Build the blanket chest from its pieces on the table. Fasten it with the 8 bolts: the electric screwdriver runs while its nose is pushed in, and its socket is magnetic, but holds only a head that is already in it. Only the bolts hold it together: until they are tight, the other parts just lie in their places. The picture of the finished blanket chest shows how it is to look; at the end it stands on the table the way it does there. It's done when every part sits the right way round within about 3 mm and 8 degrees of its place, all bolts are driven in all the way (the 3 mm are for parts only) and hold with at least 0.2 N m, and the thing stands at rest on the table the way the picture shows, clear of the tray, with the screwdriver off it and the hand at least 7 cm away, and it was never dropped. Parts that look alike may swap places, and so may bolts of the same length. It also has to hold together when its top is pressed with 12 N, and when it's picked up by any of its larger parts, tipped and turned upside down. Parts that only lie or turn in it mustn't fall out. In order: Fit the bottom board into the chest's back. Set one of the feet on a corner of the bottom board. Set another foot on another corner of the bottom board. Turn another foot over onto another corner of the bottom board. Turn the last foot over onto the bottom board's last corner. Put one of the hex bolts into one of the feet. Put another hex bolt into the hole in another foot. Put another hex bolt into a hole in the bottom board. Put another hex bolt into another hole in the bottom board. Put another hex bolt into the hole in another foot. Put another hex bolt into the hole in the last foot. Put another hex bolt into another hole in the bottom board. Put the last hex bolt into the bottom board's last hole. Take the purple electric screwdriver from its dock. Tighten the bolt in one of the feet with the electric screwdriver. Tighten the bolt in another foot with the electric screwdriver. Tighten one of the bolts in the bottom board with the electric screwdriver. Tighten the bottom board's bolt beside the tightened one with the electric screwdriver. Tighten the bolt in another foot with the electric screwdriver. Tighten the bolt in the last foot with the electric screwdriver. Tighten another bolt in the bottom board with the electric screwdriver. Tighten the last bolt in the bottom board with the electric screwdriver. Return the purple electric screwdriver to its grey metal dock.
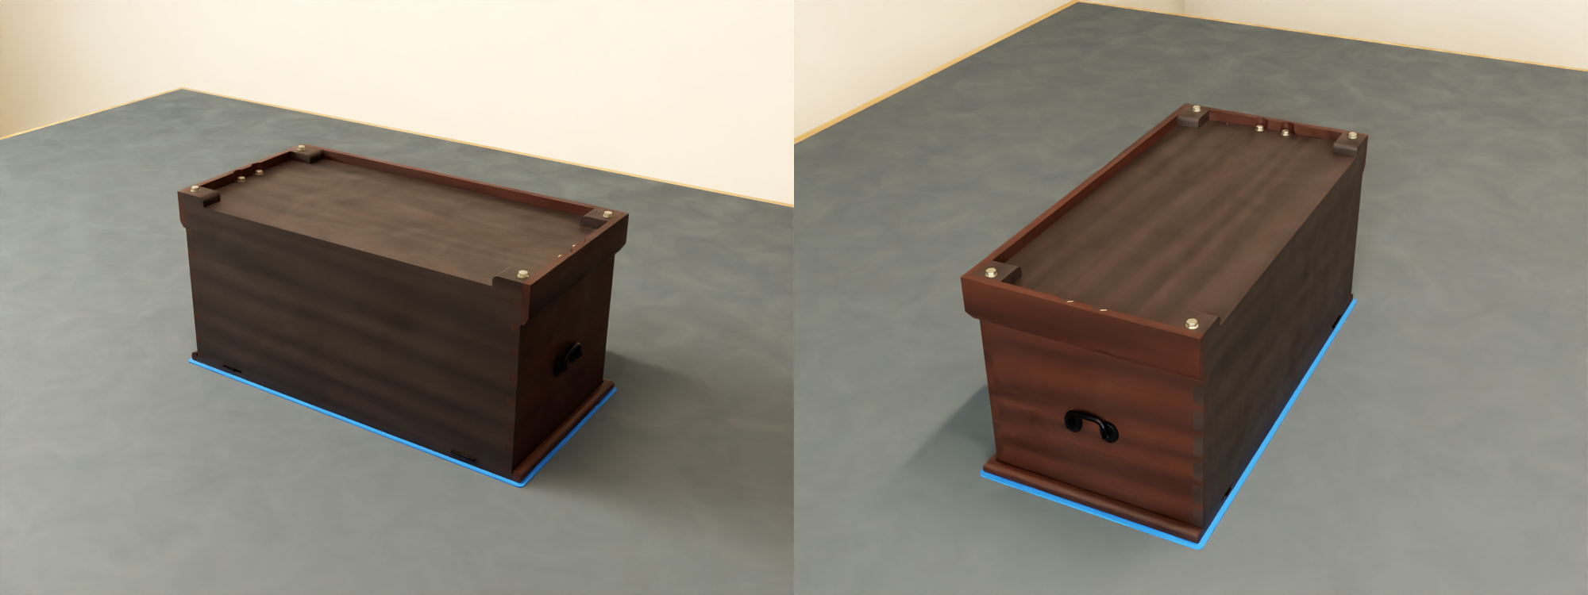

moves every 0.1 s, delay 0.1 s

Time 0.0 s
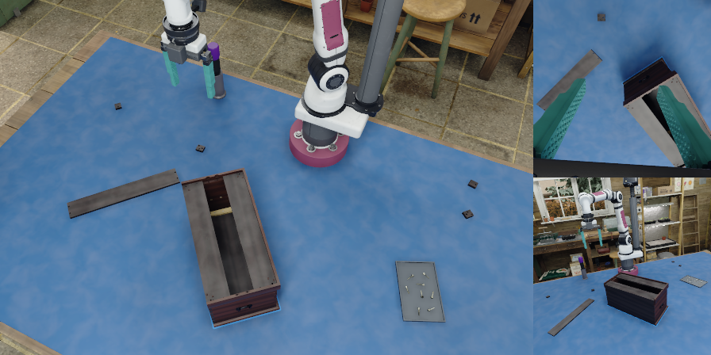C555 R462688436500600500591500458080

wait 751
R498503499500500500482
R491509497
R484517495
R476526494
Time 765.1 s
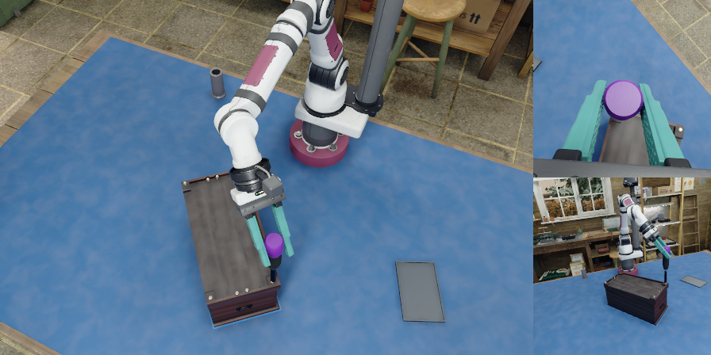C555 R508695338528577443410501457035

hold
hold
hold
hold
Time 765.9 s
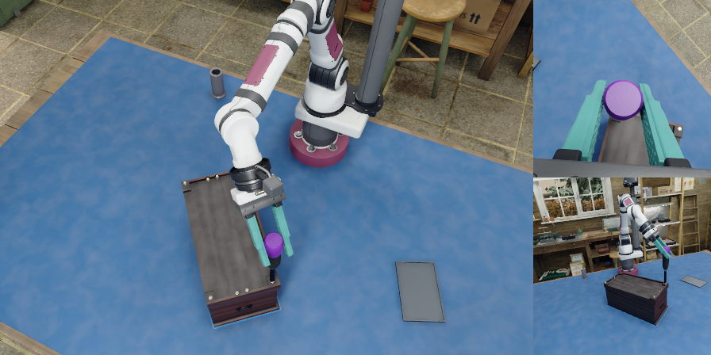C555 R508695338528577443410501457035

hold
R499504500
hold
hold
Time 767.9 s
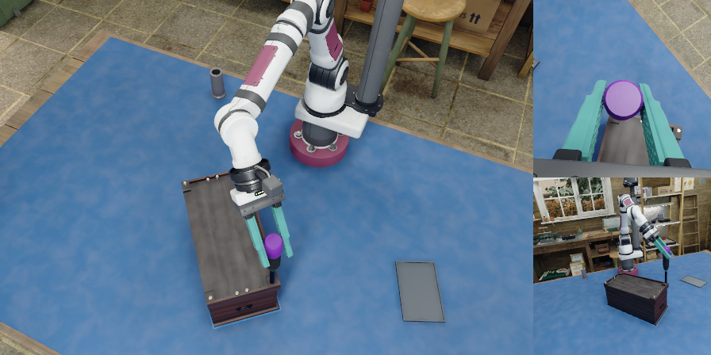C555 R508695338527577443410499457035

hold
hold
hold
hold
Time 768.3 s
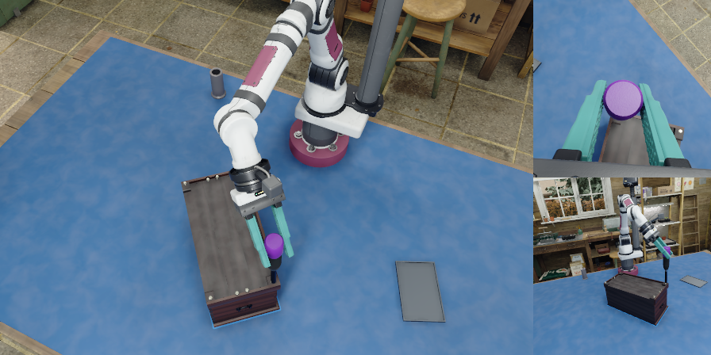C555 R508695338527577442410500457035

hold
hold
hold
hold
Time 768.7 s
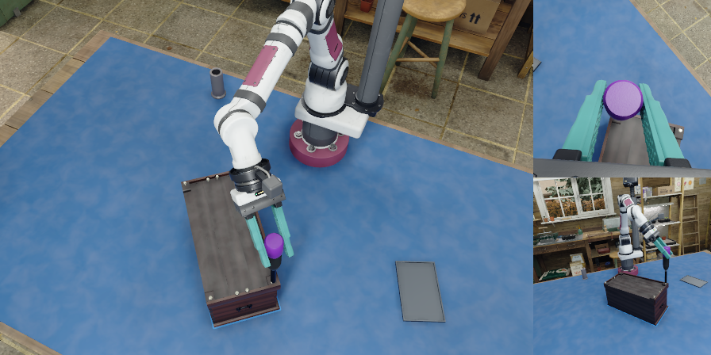C555 R508695338528577442410500457035

hold
hold
hold
hold
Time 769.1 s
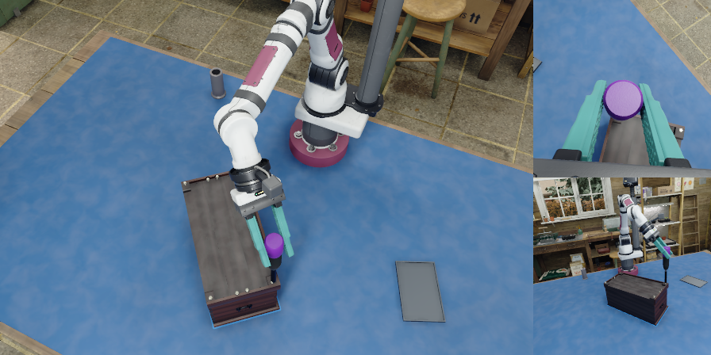C555 R508695338528577442410501457035

hold
hold
hold
hold
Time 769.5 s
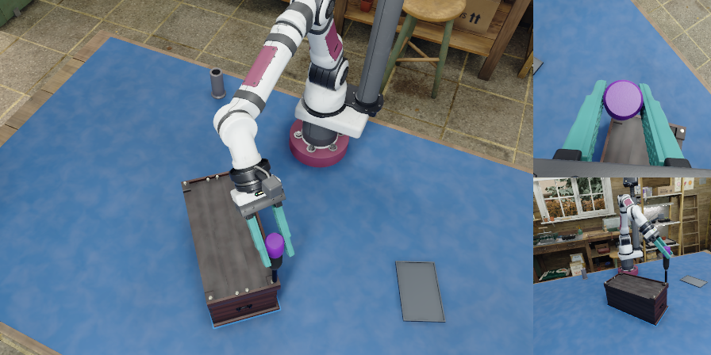C555 R508695338528577442410501457035

hold
hold
hold
hold
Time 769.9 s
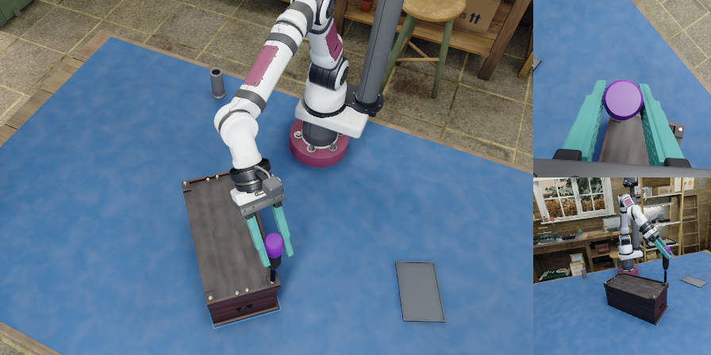C555 R508695338528577443410501457035

hold
hold
hold
hold
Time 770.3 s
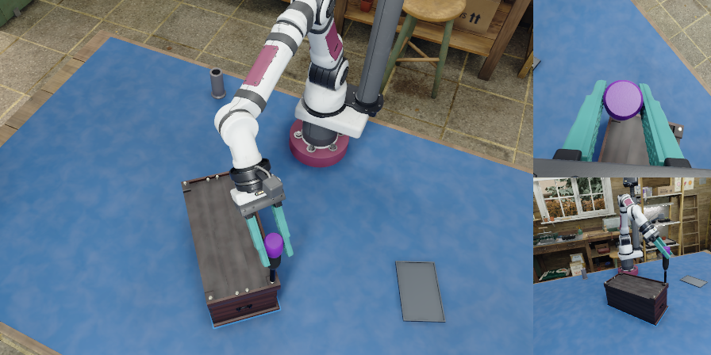C555 R508695338528577443410501457035

hold
hold
hold
hold
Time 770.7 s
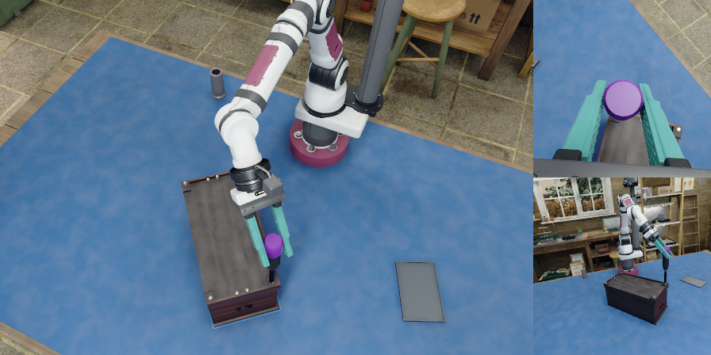C555 R508695338527578444410501457035

hold
hold
hold
hold
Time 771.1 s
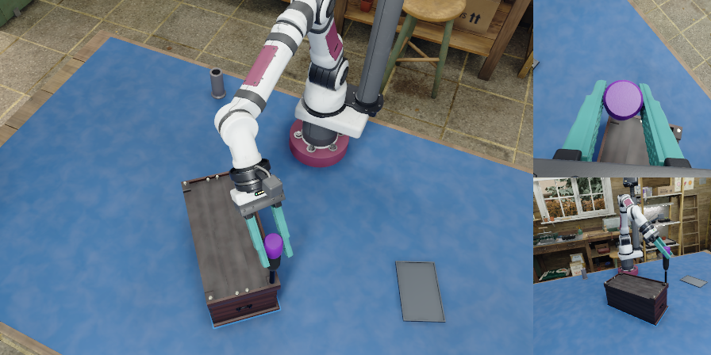C555 R508695338527577443410500457035

hold
hold
hold
hold
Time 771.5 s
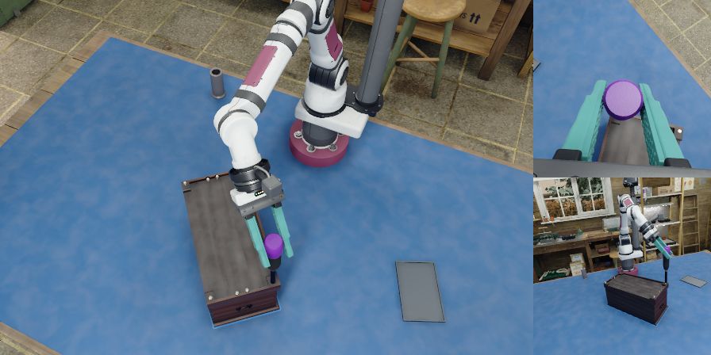C555 R508695338527577443410500457035

hold
hold
hold
hold
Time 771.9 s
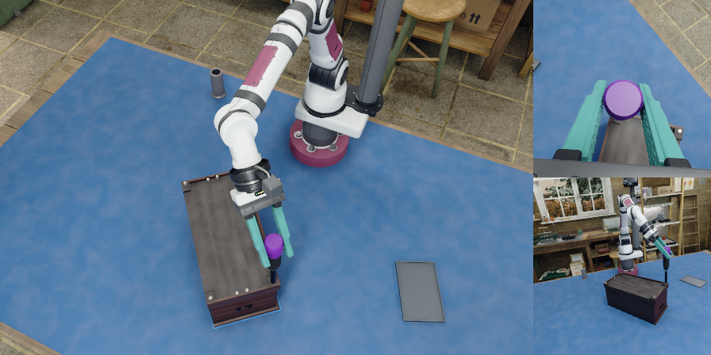C555 R508695338528577442410500457035

hold
hold
hold
hold
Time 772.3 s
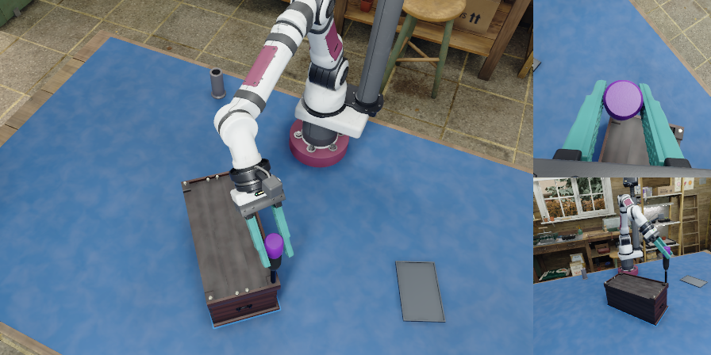C555 R508695338527577442410500457035

hold
hold
hold
hold
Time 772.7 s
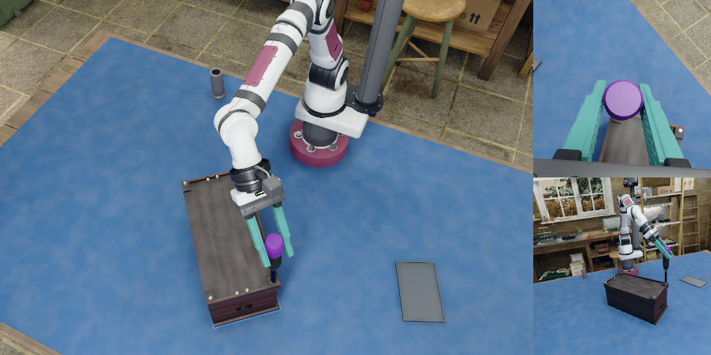C555 R508695338528577442410500457035

hold
hold
hold
hold
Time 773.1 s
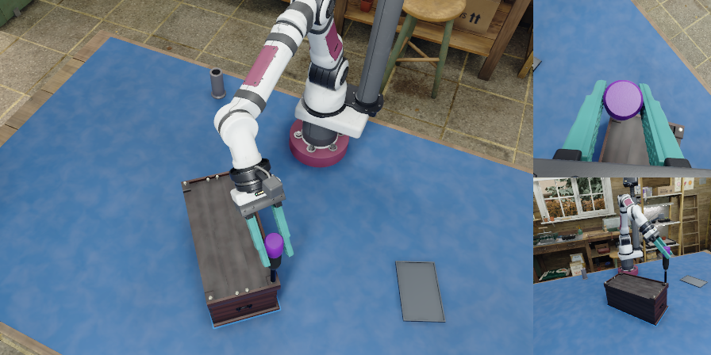C555 R508695338528577443410501457035

hold
hold
hold
hold
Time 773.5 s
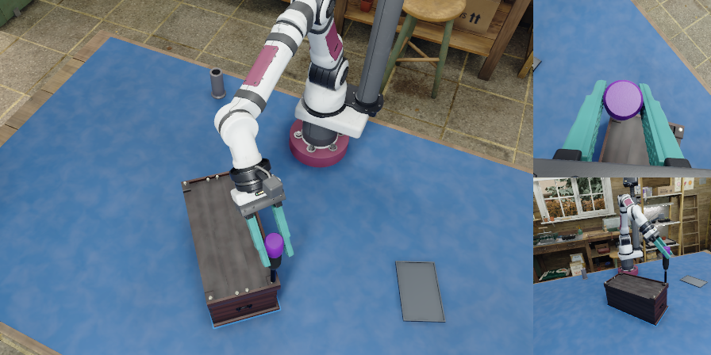C555 R508695338528577443410501457035

hold
hold
hold
hold
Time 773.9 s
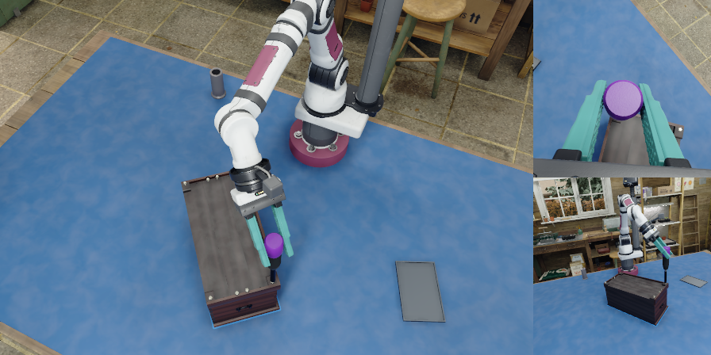C555 R508695338528577443410501457035

hold
hold
hold
hold
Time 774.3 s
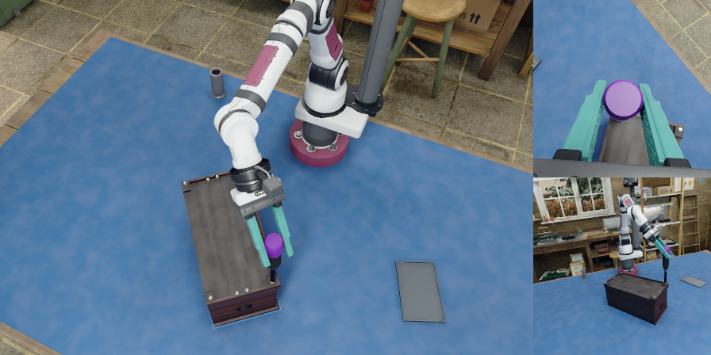C555 R508695338528577443410501457035

hold
hold
hold
hold
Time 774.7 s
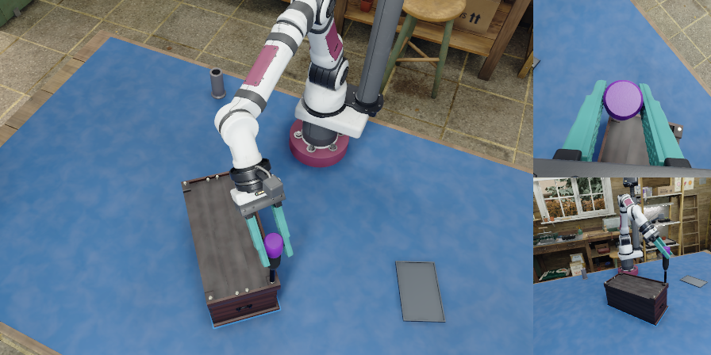C555 R508695338528578443410501457035

hold
hold
hold
hold
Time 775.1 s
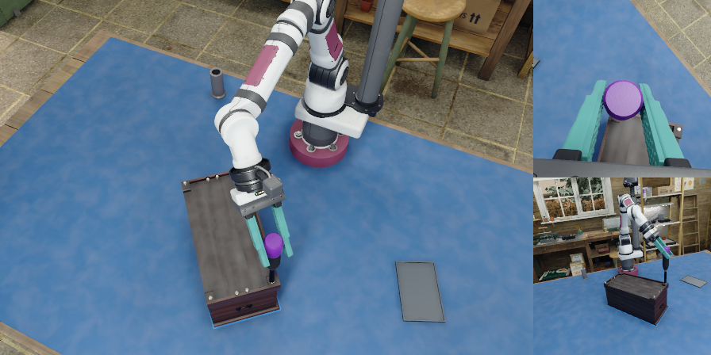C555 R508695338528578444410501457035

hold
hold
hold
hold
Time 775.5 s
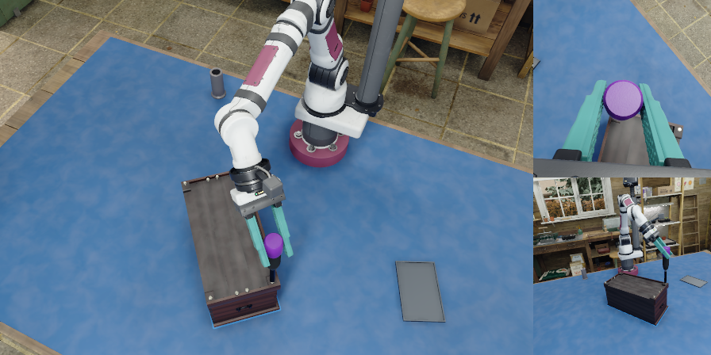C555 R508695338528577443410501457035

hold
hold
hold
hold
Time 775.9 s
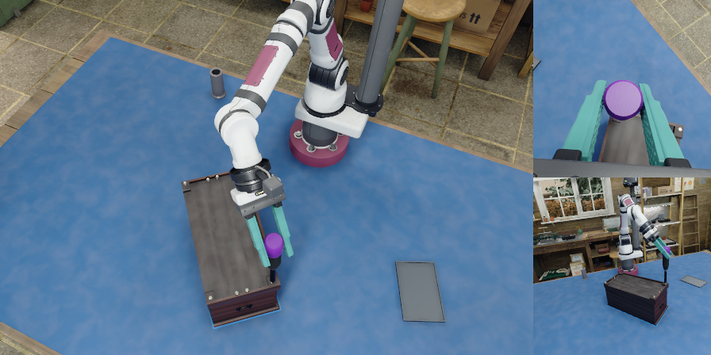C555 R508695338528578443410501457035

hold
hold
hold
hold
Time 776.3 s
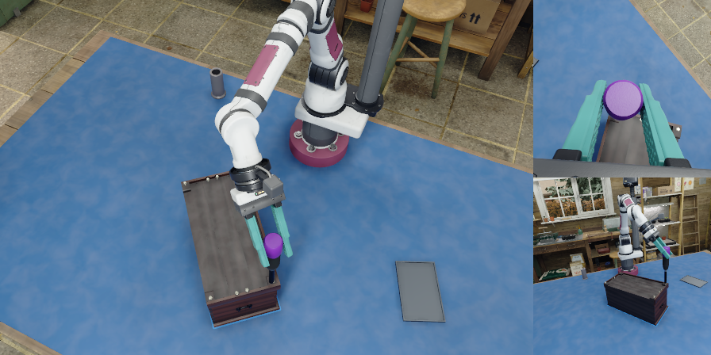C555 R508695338527578443410500457035

R501500499
R500496499
R500494501
R500492500
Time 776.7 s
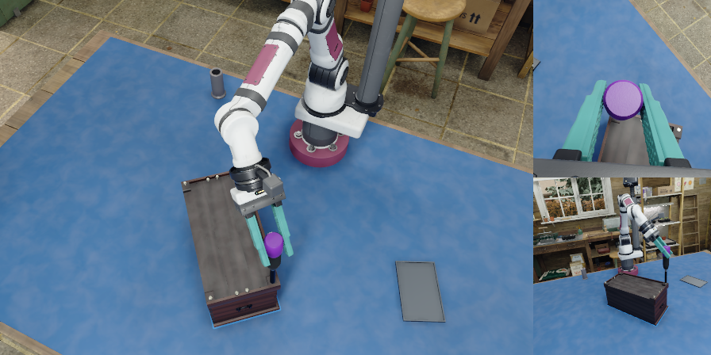C555 R508694338527578443410500457035

R500491500
R500490500
R500491500
R500492500
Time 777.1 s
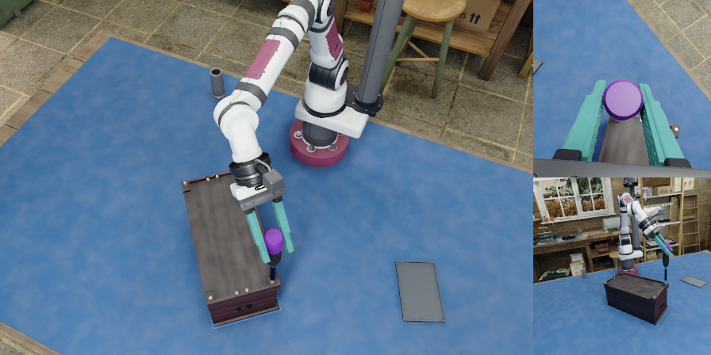C555 R508690338527578443410500457035

R500495500
hold
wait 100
R500501500
R500504500
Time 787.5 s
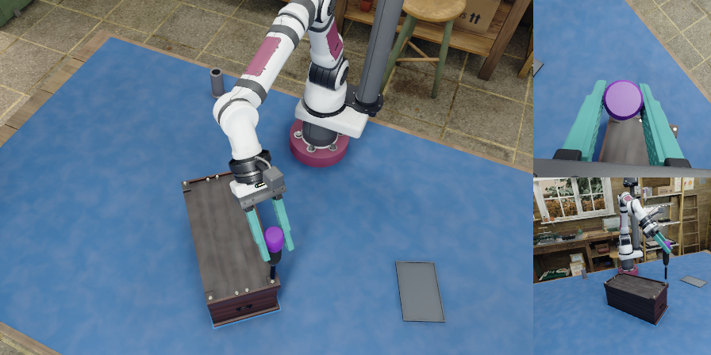C555 R508689338527577443410500457035

R499507500
R499507500
R500506500
R500505501
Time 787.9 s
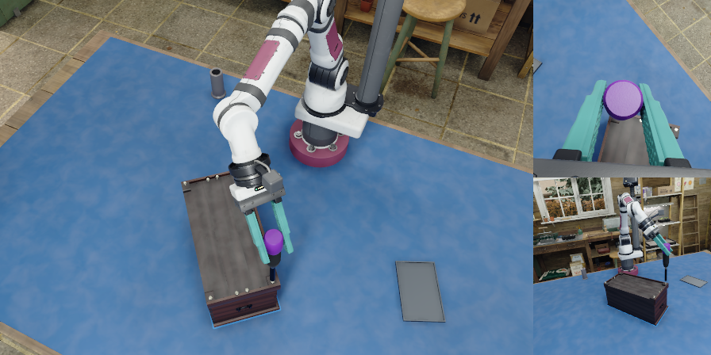C555 R508692338527577443410500457035

R500504501
R500503500
hold
R500500500
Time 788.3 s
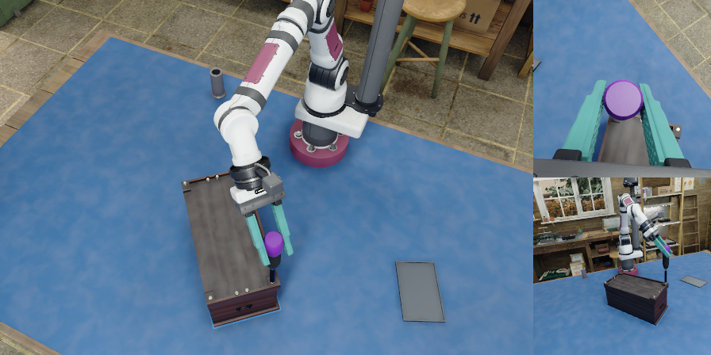C555 R508694338527577443410500457035

hold
hold
hold
hold
hold
hold
hold
hold
hold
hold
hold
R500500500
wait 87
R499500501
hold
R500500500
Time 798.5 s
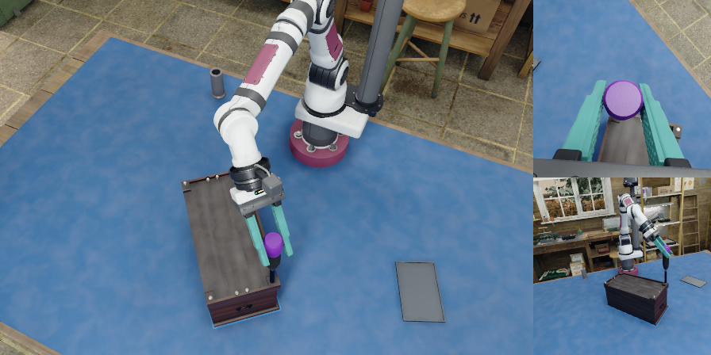C555 R508694338527577443410500457035

R501501500
hold
R500501501
hold
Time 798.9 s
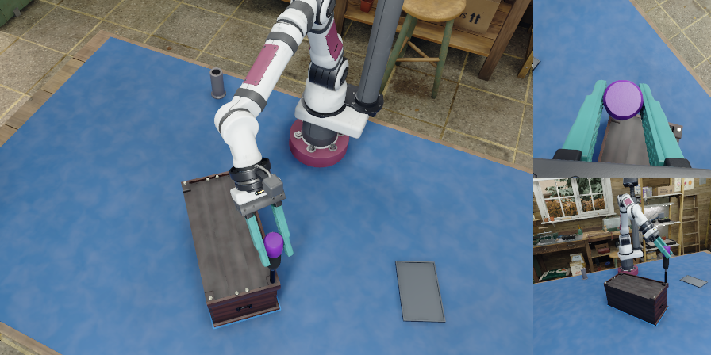C555 R508695338527577443410500457035

hold
hold
hold
hold
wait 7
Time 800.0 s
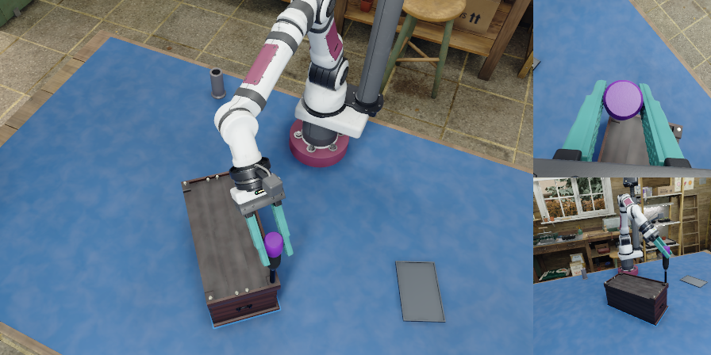C555 R508695338527577443410500457035

hold
hold
hold
hold
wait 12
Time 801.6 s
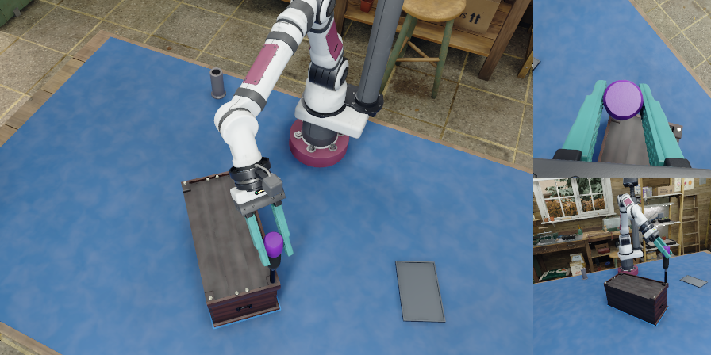C555 R508695338527577443410500457035

hold
hold
hold
hold
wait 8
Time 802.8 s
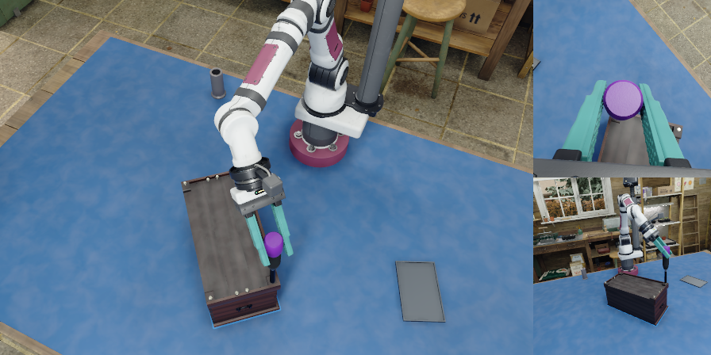C555 R508695338527577443410500457035

hold
hold
hold
hold
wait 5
